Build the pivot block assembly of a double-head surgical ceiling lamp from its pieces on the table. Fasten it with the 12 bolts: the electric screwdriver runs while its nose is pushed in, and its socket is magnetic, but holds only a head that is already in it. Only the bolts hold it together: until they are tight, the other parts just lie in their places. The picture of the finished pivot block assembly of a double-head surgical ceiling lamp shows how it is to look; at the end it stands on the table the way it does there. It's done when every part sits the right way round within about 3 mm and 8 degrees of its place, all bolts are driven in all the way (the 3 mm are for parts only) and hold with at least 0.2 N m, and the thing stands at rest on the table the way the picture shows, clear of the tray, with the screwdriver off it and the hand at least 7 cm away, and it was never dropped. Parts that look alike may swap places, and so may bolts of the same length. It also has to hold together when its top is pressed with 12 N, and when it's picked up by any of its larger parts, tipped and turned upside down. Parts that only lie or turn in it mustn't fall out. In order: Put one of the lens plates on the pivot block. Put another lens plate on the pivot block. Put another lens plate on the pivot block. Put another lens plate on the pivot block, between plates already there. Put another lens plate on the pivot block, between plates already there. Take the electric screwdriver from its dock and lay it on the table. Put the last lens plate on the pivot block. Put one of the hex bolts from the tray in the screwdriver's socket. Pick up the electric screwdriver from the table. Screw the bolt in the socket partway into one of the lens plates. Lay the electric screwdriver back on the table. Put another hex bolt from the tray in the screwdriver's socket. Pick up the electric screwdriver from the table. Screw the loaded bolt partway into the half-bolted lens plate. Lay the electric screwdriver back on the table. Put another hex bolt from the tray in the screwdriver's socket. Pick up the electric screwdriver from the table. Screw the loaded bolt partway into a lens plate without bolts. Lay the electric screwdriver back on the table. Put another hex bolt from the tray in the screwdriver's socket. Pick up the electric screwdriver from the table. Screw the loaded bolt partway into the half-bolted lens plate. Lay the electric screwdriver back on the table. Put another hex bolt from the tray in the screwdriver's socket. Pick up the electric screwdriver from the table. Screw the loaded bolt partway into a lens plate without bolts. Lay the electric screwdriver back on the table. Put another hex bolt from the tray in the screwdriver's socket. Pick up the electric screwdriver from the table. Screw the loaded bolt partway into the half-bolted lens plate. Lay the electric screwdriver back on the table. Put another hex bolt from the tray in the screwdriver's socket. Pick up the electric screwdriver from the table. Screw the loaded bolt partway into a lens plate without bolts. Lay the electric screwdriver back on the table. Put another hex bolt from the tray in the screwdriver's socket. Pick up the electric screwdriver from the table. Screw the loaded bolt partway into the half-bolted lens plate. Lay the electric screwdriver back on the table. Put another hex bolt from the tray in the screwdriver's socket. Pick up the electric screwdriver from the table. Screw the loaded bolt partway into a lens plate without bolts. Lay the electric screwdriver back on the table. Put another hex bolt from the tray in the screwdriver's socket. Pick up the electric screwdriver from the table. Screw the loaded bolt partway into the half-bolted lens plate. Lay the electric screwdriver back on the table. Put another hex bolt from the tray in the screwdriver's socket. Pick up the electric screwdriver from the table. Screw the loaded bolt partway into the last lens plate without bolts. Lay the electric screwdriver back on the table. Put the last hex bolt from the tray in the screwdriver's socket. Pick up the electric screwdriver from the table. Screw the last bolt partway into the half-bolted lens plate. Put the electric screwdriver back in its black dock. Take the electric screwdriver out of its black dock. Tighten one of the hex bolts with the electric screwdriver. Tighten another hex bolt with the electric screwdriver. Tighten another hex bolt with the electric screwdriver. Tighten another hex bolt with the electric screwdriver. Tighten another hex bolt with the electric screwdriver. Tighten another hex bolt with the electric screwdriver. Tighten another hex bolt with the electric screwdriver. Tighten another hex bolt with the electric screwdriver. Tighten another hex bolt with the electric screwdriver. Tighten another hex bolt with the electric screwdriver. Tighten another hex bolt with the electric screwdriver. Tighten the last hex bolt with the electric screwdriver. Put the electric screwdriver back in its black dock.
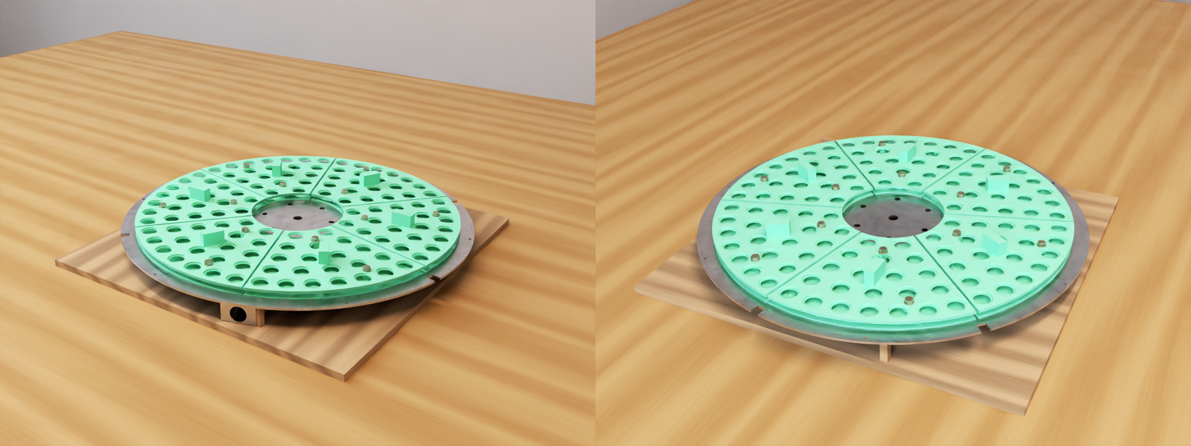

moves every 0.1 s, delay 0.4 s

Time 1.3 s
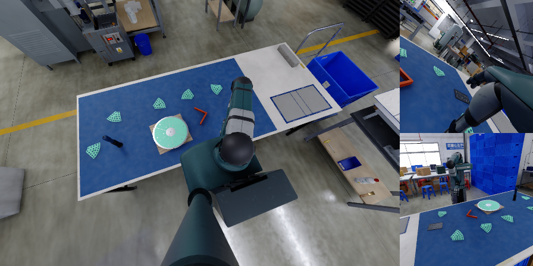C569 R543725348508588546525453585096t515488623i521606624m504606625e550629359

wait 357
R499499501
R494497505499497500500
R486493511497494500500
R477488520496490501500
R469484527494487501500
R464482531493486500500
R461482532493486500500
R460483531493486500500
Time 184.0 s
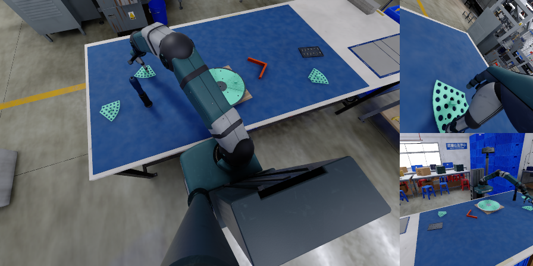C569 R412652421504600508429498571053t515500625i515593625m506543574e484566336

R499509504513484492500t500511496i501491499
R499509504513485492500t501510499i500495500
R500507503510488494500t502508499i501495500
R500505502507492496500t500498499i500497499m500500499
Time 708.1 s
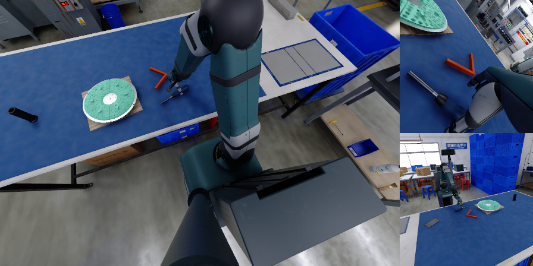C569 R467653382506600503443501582062t515494624i515598626m506544574e511533310

R545500537496514499500i500503499m500500501
R547500536496514499500
R549500533496513499500
R551500530496513500500
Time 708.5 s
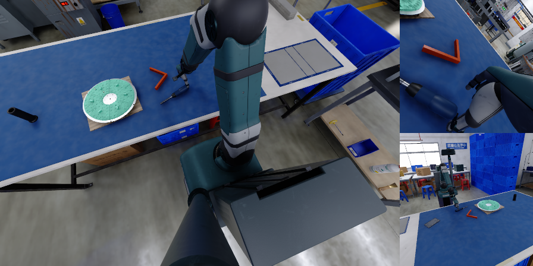C569 R479653394506600497456505590045t515505626i515587627m506544573e514534314

R553500527496513500500
R554501524496513500500
R554501522497513500500
R554501520497513500500
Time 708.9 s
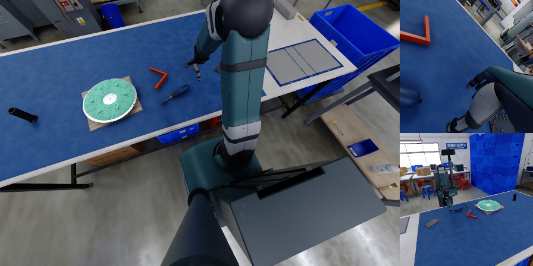C569 R498653408506599490475512596054t515500625i515594625m506544575e520537322

R554501518497512500500
R554501516497512500500
R548504513497510500500
R539507510497508500500
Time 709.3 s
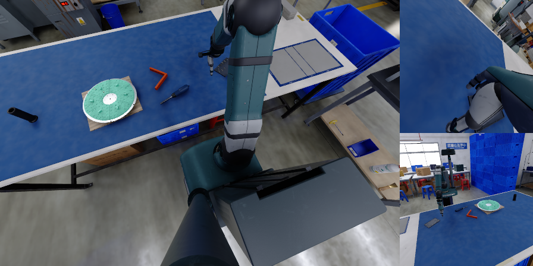C569 R519653417502599483493517598054t515500625i515594625m506544575e527541328

R525513505499505500500
R511518502500502500500
R503519500
R501516500
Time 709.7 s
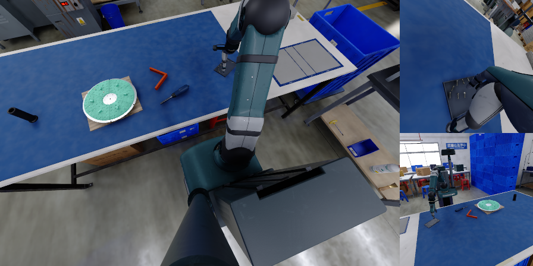C569 R539654423498598478509522597054t515500625i515594625m506544575e534545334

R499510499
R495505498500499500500
R493502497500498500500
R493500496
